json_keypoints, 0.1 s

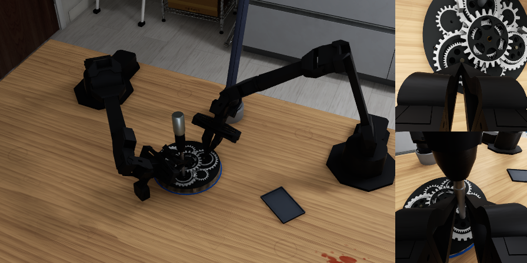R 343 -11 84, -77 43 -48, 46 89 6, 11. L 241 24 43, 37 -16 -92, -4 -99 16, 0. Camera 1323 502 1231, -66 -31 -68, -41 91 -1
{"right": {"points": [434.8, -62.2, 141.3, 335.5, -24.4, 83.4, 349.7, 3.0, 85.1]}, "left": {"points": [196.9, 43.5, 153.1, 240.3, 14.0, 44.7, 241.1, 33.8, 41.5]}}

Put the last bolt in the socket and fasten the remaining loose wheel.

{"right": {"points": [435.4, -61.8, 143.6, 332.0, -32.4, 84.9, 355.0, 11.8, 87.6]}, "left": {"points": [196.6, 43.6, 153.3, 240.0, 14.1, 44.9, 240.9, 33.9, 41.7]}}
